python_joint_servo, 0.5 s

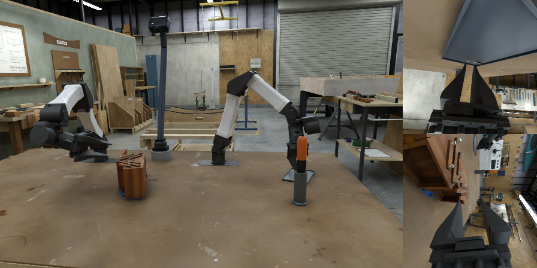R joints 12 36 72 54 19 12, 438 -50 167, -11 94 -31, -13 30 95, 40. L joints -75 17 112 36 48 -72, 238 633 26, 70 0 -71, 3 100 4, 16. Camera 1331 450 419, -96 -17 -21, -17 99 -3
right.servo_j([0.214, 0.637, 1.264, 0.945, 0.333, 0.217])
right.gripper.move(0.040)
left.servo_j([-1.303, 0.290, 1.963, 0.630, 0.832, -1.252])
left.gripper.move(0.016)

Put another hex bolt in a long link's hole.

left.servo_j([-1.303, 0.290, 1.963, 0.630, 0.829, -1.214])
